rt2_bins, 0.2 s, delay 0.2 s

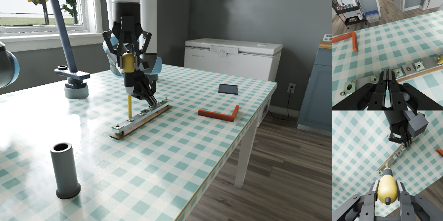R 399 -96 221, 1 0 -100, 71 71 1, 36. L 385 37 55, 77 -11 -63, -23 -97 -11, 2. Camera 843 -585 342, -49 78 -39, 84 54 3

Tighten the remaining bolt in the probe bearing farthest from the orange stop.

0 128 128 128 128 128 128 182 128 128 128 128 128 128 237
